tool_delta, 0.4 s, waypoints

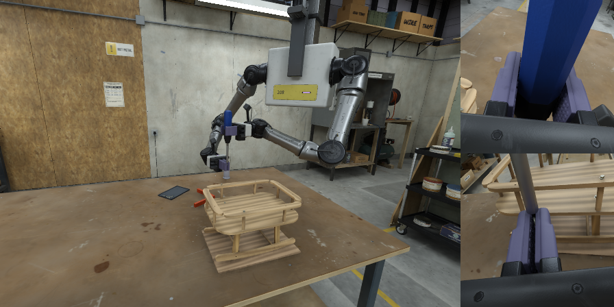R -11 301 930, 53 1 -85, -85 0 -53, 3. L -16 138 919, -87 0 -49, -49 1 87, 32. Base. Camera 519, 1 25 97, 100 -3 0

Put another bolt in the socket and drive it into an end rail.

R497501500500501500503 L497500500500500500489 B500500500
